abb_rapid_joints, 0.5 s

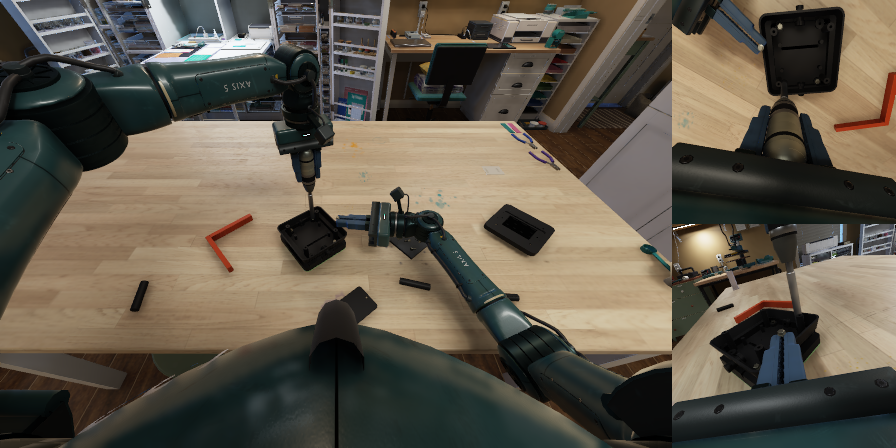R joints 25 17 -27 75 -73 60 -85, 517 -13 827, 18 98 -11, 98 -18 1, 3. L joints 98 14 -97 66 -81 88 -109, 556 66 945, 1 0 -100, -34 94 0, 33. Torso joints 346. Base. Head 0 48. Camera 107 0 1272, 67 0 -74, 0 -100 0
T_ROB_R: MoveAbsJ [25.5,17.1,-26.9,74.9,-72.5,60.2,-84.8], vmax, fine, tool0;
T_ROB_R: g_MoveTo 3.4;
T_ROB_L: MoveAbsJ [97.7,14.5,-97.3,66.3,-81.3,88.0,-108.6], vmax, fine, tool0;
T_ROB_L: g_MoveTo 32.7;
Set_torso [346.0];
Set_base [0.0,0.0,0.0];
Set_head [0.1,48.1];

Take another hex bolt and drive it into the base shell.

T_ROB_R: MoveAbsJ [25.5,17.2,-27.3,74.5,-73.0,60.2,-84.5], vmax, fine, tool0;
T_ROB_R: g_MoveTo 5.8;
T_ROB_L: MoveAbsJ [96.9,14.3,-97.6,65.9,-81.5,87.5,-108.8], vmax, fine, tool0;
T_ROB_L: g_MoveTo 0.0;
Set_head [0.2,48.1];
